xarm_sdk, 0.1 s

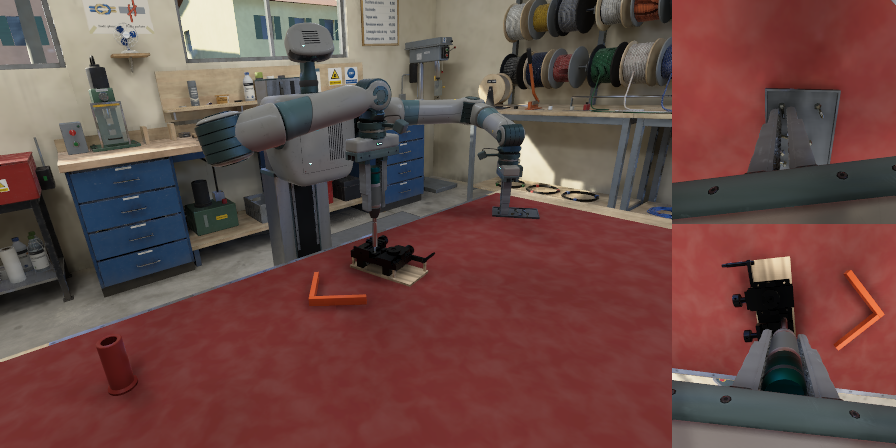R 527 -121 186, -1 0 -100, 0 -100 0, 34. L 504 478 17, 0 0 -100, -69 72 0, 9. Base. Camera 1245 -705 481, -79 51 -35, 57 82 -7
right.set_servo_cartesian([527.4, -121.3, 186.1, 179.7, 0.8, 0.1])
right.set_gripper_position(224)
left.set_servo_cartesian([504.4, 478.5, 16.7, 180.0, -0.1, -136.1])
left.set_gripper_position(61)
base.move(0.0, 0.0, 0.0)

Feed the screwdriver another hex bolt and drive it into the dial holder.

right.set_servo_cartesian([526.8, -118.4, 183.4, 179.8, 0.5, 0.1])
right.set_gripper_position(0)
left.set_servo_cartesian([504.6, 478.6, 14.0, 180.0, -0.2, -136.6])
left.set_gripper_position(2)
